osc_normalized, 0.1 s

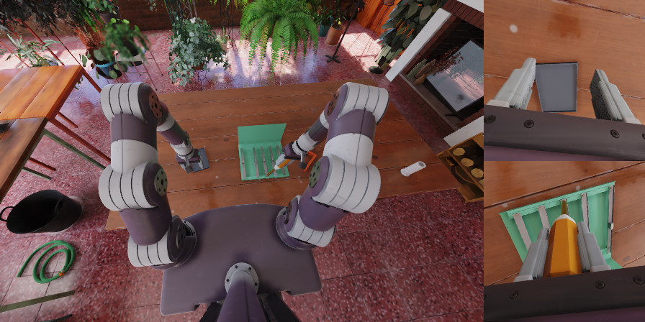R 365 -247 910, 2 38 -93, 1 93 38, 33. L 410 184 884, 0 0 -100, 0 100 0, 70. Base. Camera 9 -9 1595, 49 -6 -87, -12 -99 0

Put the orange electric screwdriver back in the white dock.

[0.000, 0.000, 0.000, 0.000, 0.000, 0.000, 1.00, 0.000, 0.000, 0.000, 0.000, 0.000, 0.000, -0.48, 0.000, 0.000, 0.000]
